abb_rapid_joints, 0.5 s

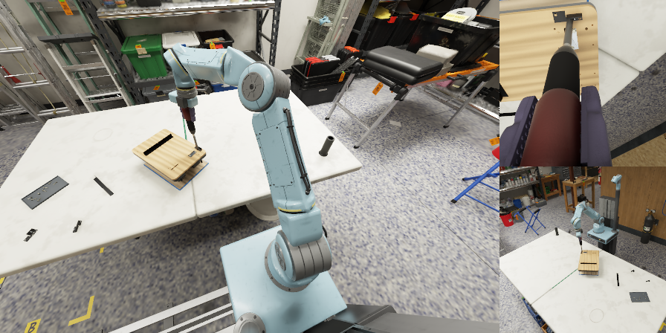R joints 5 43 43 65 -52 100 -132, 620 184 274, -10 10 -99, -72 -69 1, 34. Torso joints 451. Base. Camera 11 159 673, 59 -21 -78, -34 -94 0
MoveAbsJ [5.3,43.4,43.5,65.4,-51.5,100.3,-131.5], vmax, fine, tool0;
g_MoveTo 34.3;
Set_torso [451.4];
Set_base [0.0,0.0,0.0];

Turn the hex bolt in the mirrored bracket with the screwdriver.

MoveAbsJ [2.6,44.8,41.6,61.6,-54.2,105.1,-133.7], vmax, fine, tool0;
g_MoveTo 23.7;
